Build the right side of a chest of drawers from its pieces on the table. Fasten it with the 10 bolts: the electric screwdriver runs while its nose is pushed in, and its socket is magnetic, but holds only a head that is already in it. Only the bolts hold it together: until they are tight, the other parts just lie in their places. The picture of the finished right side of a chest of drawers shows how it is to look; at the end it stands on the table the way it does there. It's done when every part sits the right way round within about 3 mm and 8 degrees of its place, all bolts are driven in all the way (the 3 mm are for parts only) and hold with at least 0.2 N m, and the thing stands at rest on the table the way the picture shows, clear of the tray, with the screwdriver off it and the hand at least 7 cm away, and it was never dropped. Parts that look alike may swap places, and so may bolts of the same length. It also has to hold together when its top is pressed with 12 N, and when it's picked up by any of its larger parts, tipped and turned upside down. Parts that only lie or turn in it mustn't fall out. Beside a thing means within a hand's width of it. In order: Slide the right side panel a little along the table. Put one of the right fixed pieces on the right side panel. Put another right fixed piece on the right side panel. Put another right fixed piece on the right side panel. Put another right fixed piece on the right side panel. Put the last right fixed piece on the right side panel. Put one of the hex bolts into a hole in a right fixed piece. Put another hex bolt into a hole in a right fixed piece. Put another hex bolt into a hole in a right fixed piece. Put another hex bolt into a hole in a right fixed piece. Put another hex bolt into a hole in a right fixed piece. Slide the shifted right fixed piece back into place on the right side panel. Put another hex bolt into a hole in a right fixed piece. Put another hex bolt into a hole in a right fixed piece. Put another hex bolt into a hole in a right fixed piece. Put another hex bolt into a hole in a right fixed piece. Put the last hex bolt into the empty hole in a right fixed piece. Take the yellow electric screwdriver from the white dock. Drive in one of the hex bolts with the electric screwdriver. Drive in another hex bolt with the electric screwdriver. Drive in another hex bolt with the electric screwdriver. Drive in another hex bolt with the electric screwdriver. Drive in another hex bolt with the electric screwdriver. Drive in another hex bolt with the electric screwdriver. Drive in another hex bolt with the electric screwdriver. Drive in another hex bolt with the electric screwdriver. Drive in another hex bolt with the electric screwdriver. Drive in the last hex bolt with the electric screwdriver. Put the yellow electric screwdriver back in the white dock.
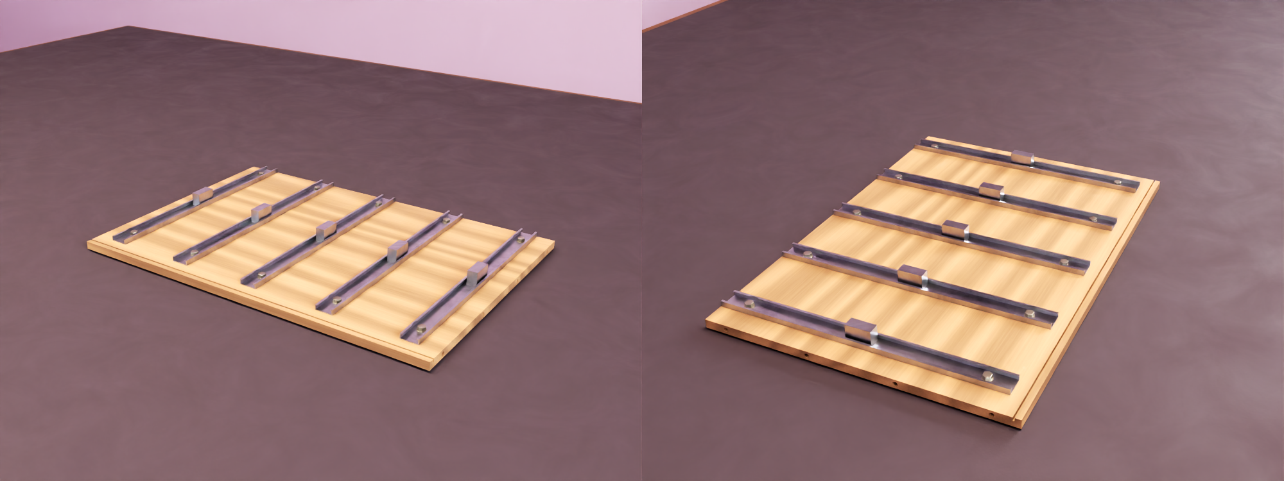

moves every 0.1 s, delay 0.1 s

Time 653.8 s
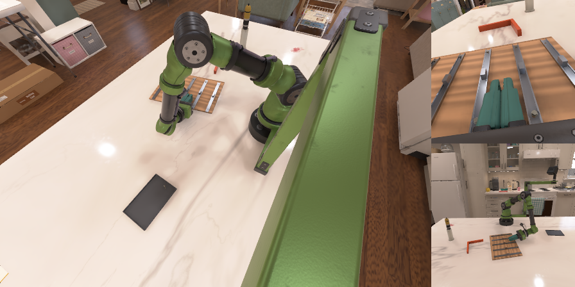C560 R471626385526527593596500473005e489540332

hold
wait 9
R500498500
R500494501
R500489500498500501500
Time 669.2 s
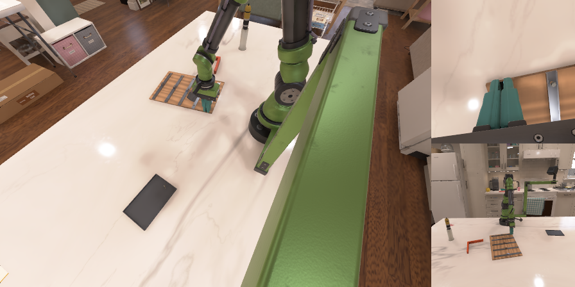C560 R491628367499600499408500540005e529505351

R498503501500541500500
R498503502500540500500
R498503502500540500500
R498503502500541500500
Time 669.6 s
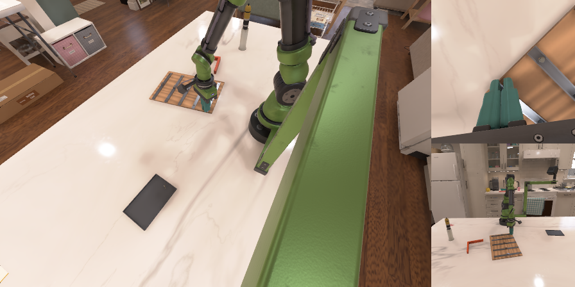C560 R490628368499600499446500584005e528506348

R499502503500541500500e496502497
R500502503500540500500
R500502503500540500500
R501502503500540500500
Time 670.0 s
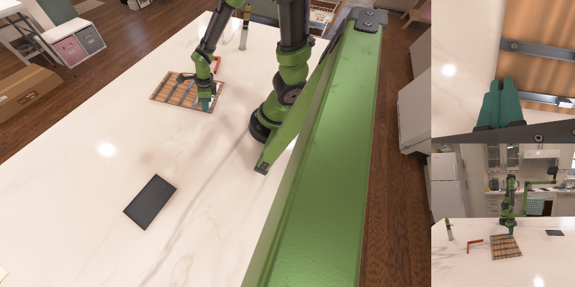C560 R489628369499600500509500600005e526506346

R501502503500538501500
R501502502500534500500e494503488
R501502502501530500500e491505483
R501502502501524500500e492505483
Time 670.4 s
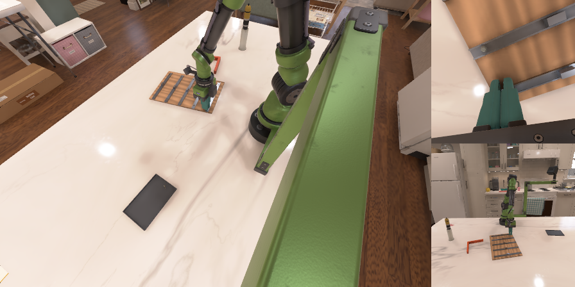C560 R490628370499600500558501582005e524507341

R501502501500519500500
R501501500500512500500e495504489
hold
hold
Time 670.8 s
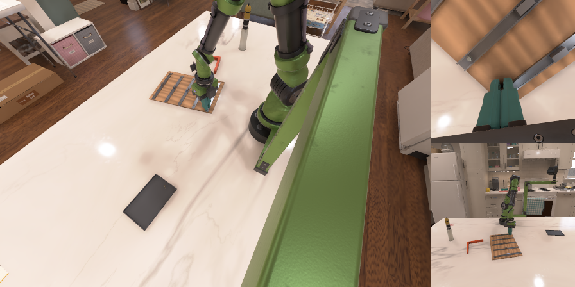C560 R490628371499600501575501566005e523508337

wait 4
R500501500500500500515
R500501500500500500508
hold
hold
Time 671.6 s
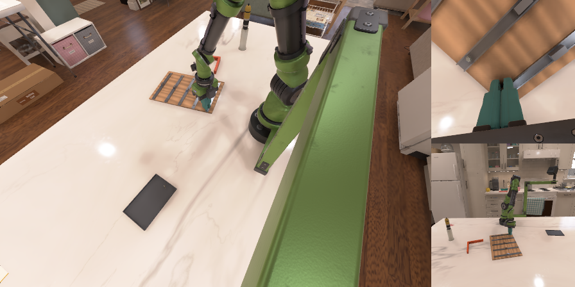C560 R490628371499600501575500566005e522508337

hold
hold
R500500499
R500498500
